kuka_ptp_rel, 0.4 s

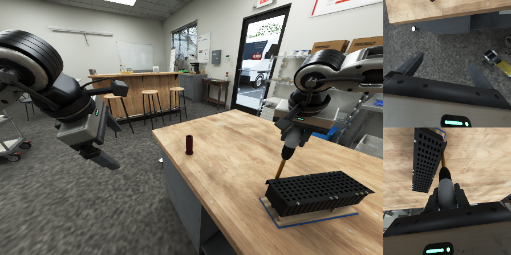R joints 128 33 -117 95 -84 83 -92, 518 -193 273, 36 -22 -91, 52 86 -1, 34. L joints 97 76 -58 134 -83 103 -1, 346 280 289, 42 0 -91, -78 -51 -36, 108. Torso joints 335. Base. Camera 128 22 478, 87 22 -45, 24 -97 0

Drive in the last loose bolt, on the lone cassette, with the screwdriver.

R: PTP_REL {A1 -0.18, A2 0.12, A3 -0.12, A4 0.29, A5 -0.23, A6 -0.22, A7 0.23}
R: GRIP(24.5)
L: PTP_REL {A1 -0.02, A2 -0.05, A3 -0.03, A4 -0.02, A5 -0.05, A6 0.00, A7 0.02}
